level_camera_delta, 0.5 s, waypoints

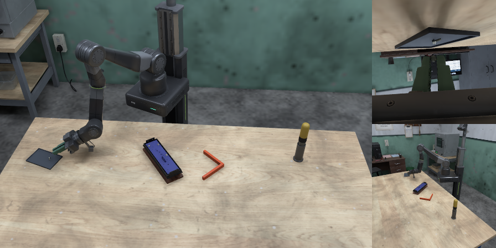R -648 1298 1380, -88 45 -19, 21 -1 -98, 8. Base. Camera 1344, -1 64 77, 100 2 0

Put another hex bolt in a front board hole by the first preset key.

R684435462479525470492 B500500500
